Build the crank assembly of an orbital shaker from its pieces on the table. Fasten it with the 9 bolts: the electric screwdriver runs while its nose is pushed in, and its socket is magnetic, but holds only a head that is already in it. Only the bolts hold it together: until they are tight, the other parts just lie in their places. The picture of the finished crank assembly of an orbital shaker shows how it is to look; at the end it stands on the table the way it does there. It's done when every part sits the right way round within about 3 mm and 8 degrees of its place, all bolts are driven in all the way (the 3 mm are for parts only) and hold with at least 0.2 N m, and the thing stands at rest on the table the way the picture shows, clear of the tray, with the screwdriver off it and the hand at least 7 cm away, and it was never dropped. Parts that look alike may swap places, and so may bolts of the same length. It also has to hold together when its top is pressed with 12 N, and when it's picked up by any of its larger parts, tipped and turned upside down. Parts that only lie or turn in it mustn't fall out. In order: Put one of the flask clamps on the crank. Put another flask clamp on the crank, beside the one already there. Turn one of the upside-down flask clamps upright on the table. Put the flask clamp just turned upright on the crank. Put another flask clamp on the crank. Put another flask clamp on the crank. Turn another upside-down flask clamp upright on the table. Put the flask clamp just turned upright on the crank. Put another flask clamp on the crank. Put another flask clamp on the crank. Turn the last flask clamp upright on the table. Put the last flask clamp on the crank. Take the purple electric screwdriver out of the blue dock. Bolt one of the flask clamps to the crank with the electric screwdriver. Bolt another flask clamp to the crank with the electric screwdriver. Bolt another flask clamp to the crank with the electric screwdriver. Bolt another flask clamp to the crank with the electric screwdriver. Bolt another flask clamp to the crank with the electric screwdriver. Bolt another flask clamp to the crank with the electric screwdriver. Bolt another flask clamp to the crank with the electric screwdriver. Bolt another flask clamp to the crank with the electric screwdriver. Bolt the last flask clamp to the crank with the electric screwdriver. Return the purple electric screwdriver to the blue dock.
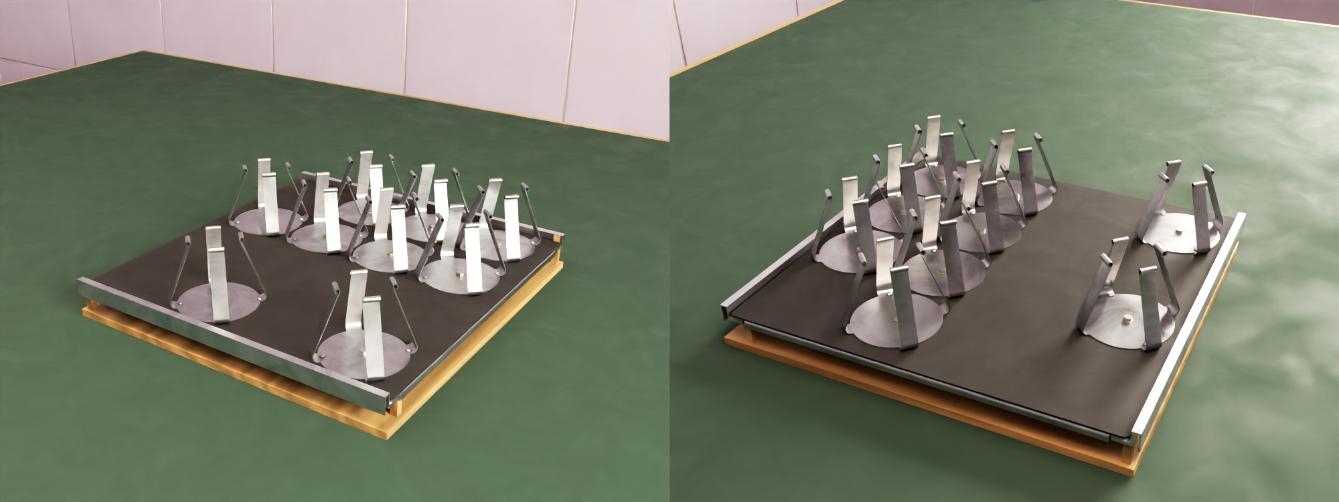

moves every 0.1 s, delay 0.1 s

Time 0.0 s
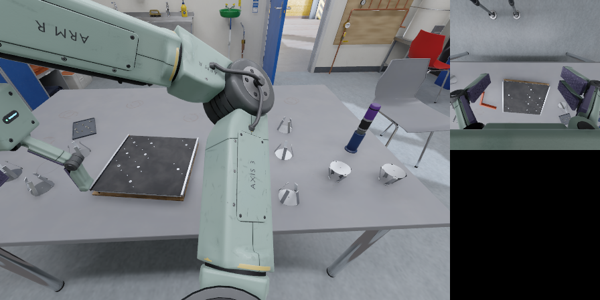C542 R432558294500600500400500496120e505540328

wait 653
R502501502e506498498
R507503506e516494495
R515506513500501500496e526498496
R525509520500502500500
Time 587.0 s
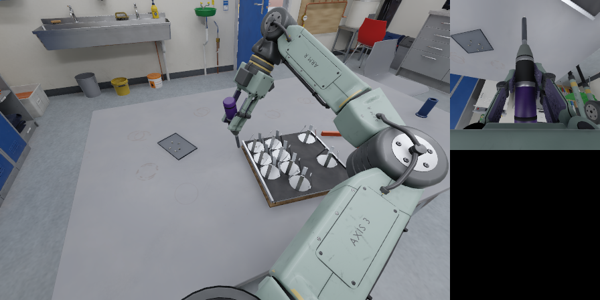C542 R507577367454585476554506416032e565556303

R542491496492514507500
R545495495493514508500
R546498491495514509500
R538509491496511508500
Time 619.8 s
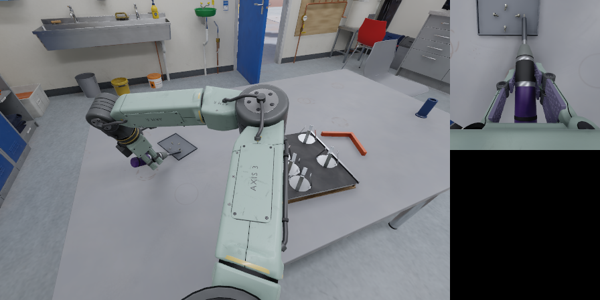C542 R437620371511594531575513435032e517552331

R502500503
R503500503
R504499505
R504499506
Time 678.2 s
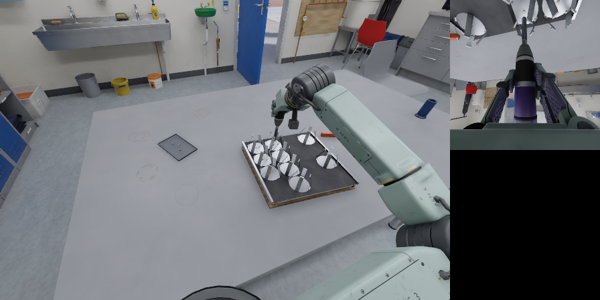C542 R548589401499569572400498500032e583577279

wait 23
R500495499
R499489499
R499477499
R498466500
R485466501500499500500
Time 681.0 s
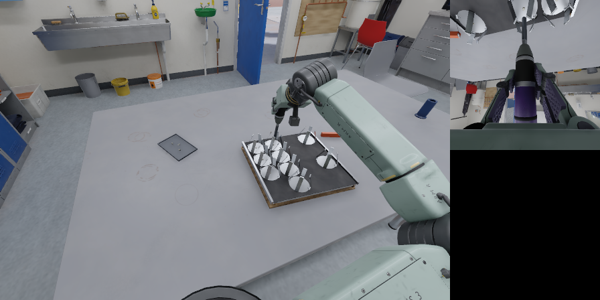C542 R548585401499569572400498500032e583574279

R467476503500498500500e491485517
R454488505500498500500
R449495505500497500500
R449500503501497500500
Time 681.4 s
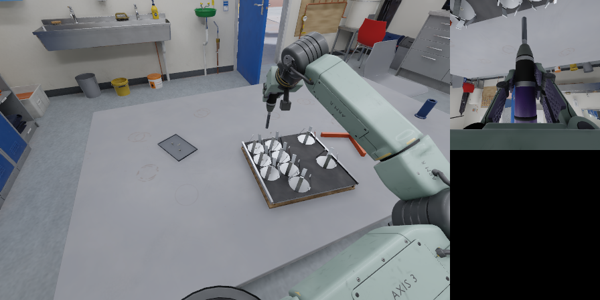C542 R536575402497570572400498498032e579567286

R449502502501497500500
R448506503500497500500
R451510504500497500500e483500525
R451513504500497500500
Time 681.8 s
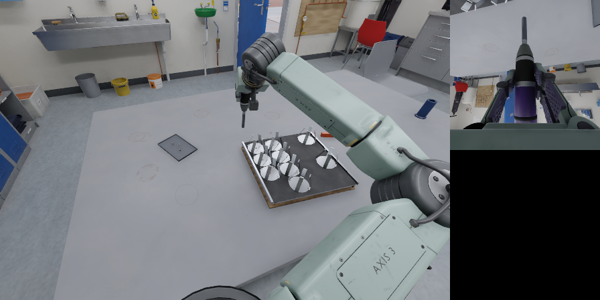C542 R514576404495569572400499494032e573563295

R450515504500497500500
R449514505500496500500
R450515504500496500500
R453515503500497501500e477504524
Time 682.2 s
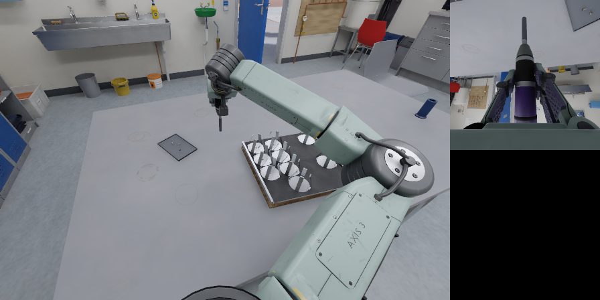C542 R493582406491569571401499489032e565563306

R452515502500497501500
R452515502500497500500
R452514502501497500500
R453514503500497500500e471505522
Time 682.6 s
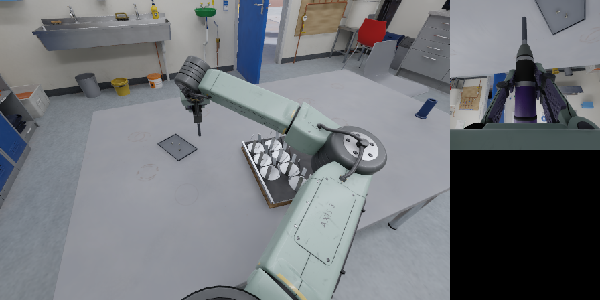C542 R472589408488569571401499485032e554564316

R458511502500497500500
R469508501
R480505499
R490502500
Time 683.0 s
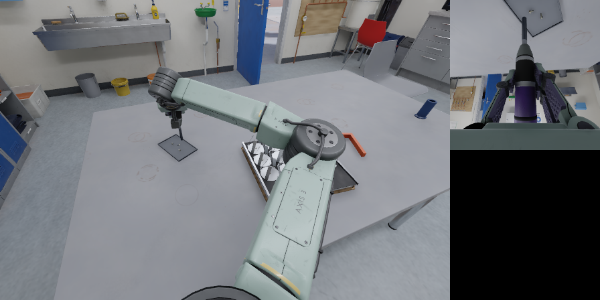C542 R454595409486569571402499481032e542566324

R496500500500499500500
hold
hold
hold
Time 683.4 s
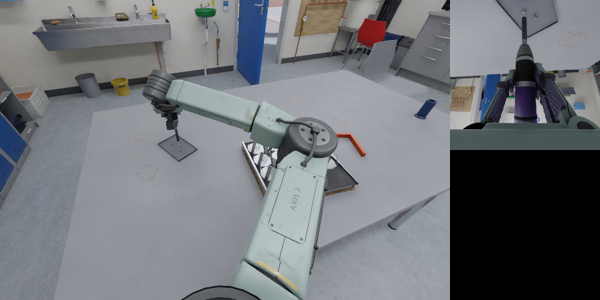C542 R451596409485569570402499481032e540566326

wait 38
R500500499
R501504500
R501507500
R500509500
R500508500
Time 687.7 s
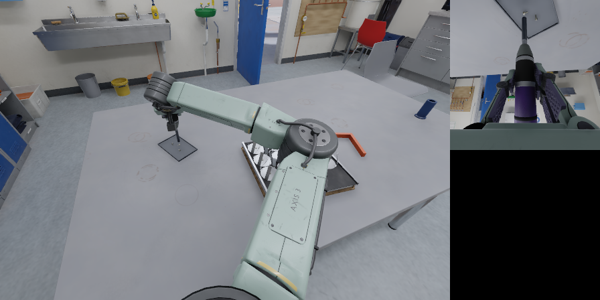C542 R452598409485569570402499481032e541567325

R500506500
R500504500
R500503500
R500502500
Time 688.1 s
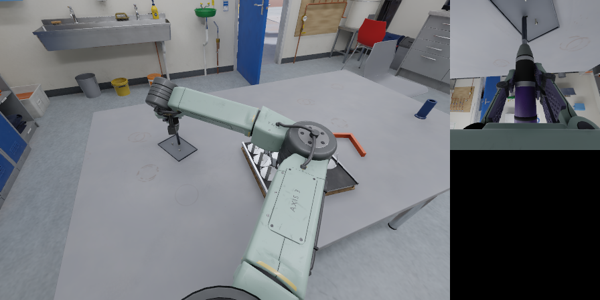C542 R452601409485569570402499481032e541569326

R500502500
R500503500500501500500
R500503500500504500500
R500502500500508500500
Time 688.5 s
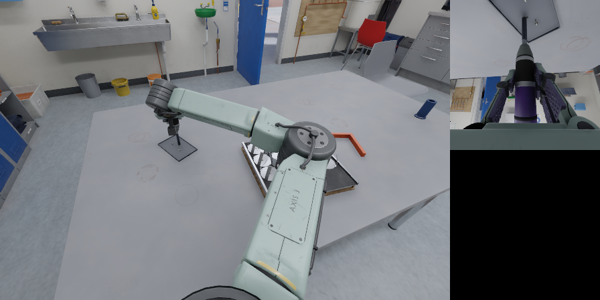C542 R452601409486569571402499482032e541569326

R500502500500513500500
R501502500500517500500e482498508
R501502500500517500500
R501502499500517500500
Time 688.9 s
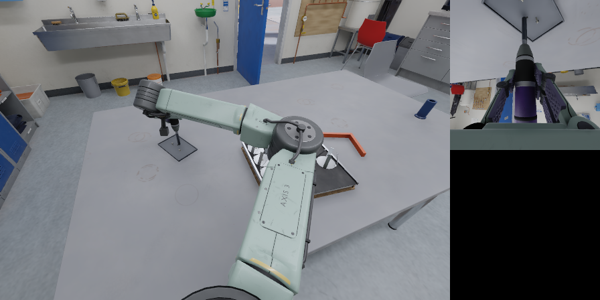C542 R452601409500569573400499501032e535567328

R501502499500518500500
R501502499500518500500
R501502501499518500500
R501501501499518500500
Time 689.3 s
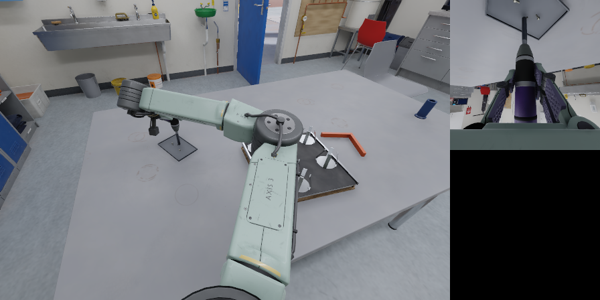C542 R452601409518569571403498526032e526565332

R501501500500518500500
R501502500500517500500
R500502499500517500500
R500502499500518500500e472496503
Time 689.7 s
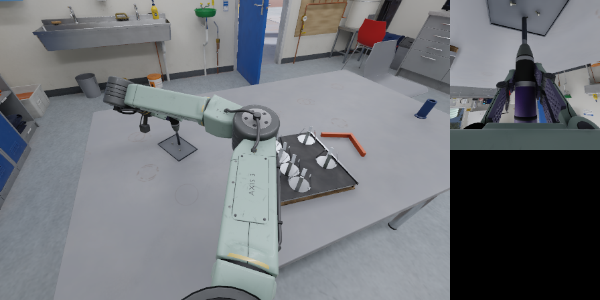C542 R453601409535569563413499550032e515564334

R500502499500518500500e472491501
R501502500500517500500e473488500
R501502500500517500500e472489499
R500502500500517500500e472491499
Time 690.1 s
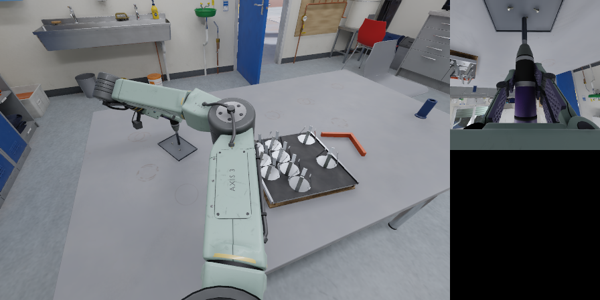C542 R453601409550569552429499570032e503561335

R500502500500514500500
R500500501500509500500e485496498
R501496500500504501500
R502491500500503502500
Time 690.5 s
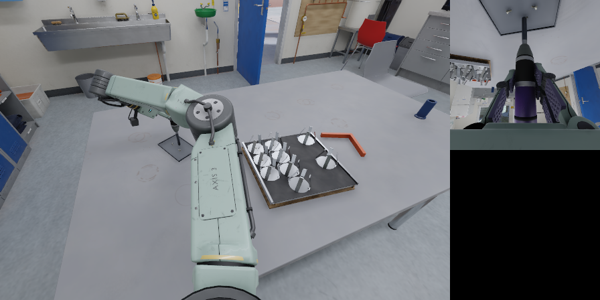C542 R453601409559569542442499582032e494558335

R508491501499506506500
R511495501498510509500
R515499501497513511500e508494498
R515501500497513512500
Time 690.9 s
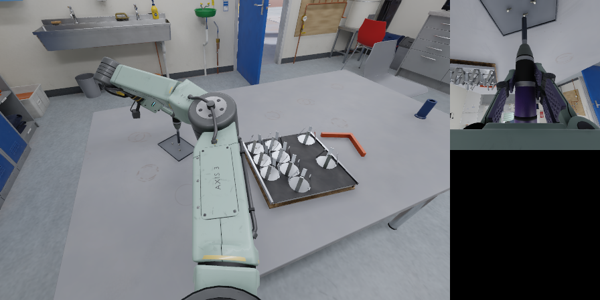C542 R456599409555576534452495588032e495557334

R516501499498514513500
R517504499497514514500
R516504498497514513500
R515504497497514512500e516501499
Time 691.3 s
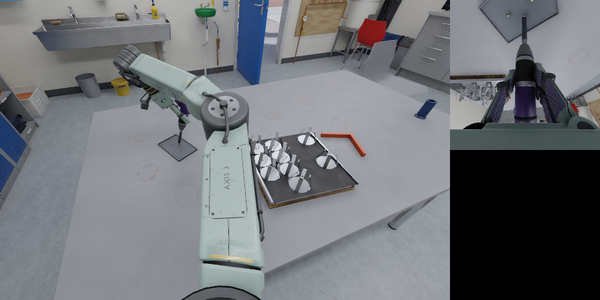C542 R463601409545587521472492596032e500557334

R514505495497514512500e518496497
R514505495497513513500
R515506493498514514500
R513506491499514513500
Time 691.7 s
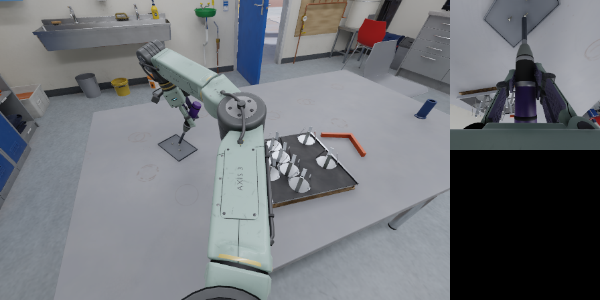C542 R469603407531595509494492600032e508557334

R511507487502514512500
R510508485505514512500
R510509483506514512500
R508510483506514512500
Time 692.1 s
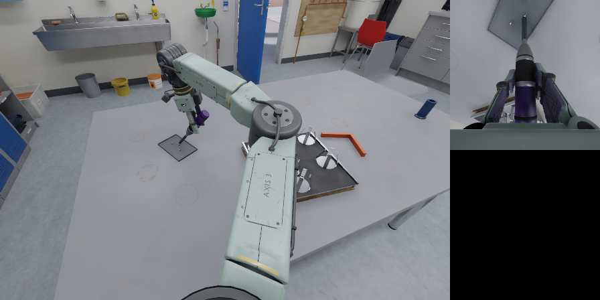C542 R474607401515598510517488598032e524560331

R505510483506514511500
R503511483506514511500e535510484
R503511483506514512500
R503512483506514512500
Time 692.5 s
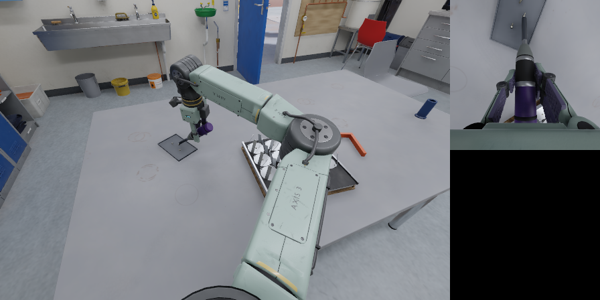C542 R476611394501598518539483590032e541564325

R501512484506513512500
R499513484506513511500
R498513487505511509500
R497512491503508506500
